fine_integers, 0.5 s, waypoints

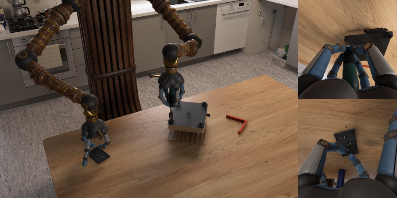R 623 -356 817, -1 0 -100, -67 -75 0, 15, tips 0 -17 163, 144 0 159, 0 18 163, -146 0 158. L 701 52 1015, 1 0 -100, -100 2 -1, 26, tips 0 23 178, 18 0 178, 0 -23 178, -28 0 178. Base. Camera 1850 -609 1832, -78 36 -51, 44 90 -4
62308,-35585,81734,-29349,11176,121,1548,0,-1746,16269,14438,-29,15911,42,1761,16252,-14593,-4,15760,70074,5161,101511,-21978,22372,-63,2618,0,2261,17819,1839,7,17818,21,-2317,17844,-2828,12,17826,0,0,0

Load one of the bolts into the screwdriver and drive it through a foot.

62285,-35609,81744,-29345,11176,122,1560,0,-1773,16223,14555,-30,15817,43,1770,16247,-14586,-4,15767,70021,5232,101880,-22011,22408,-9,1079,0,660,16969,-411,6,16468,22,232,16345,-379,11,16527,9,-12,-3
